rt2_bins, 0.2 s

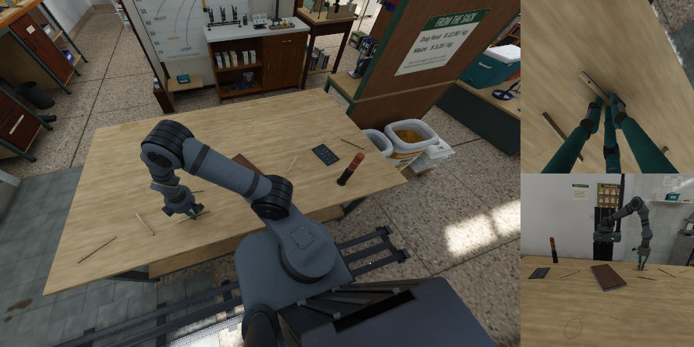R 388 366 14, 0 0 -100, -100 -10 0, 18. Base. Camera 8 148 807, 54 -16 -83, -29 -96 0

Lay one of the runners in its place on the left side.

0 128 128 134 128 128 128 227 128 128 128
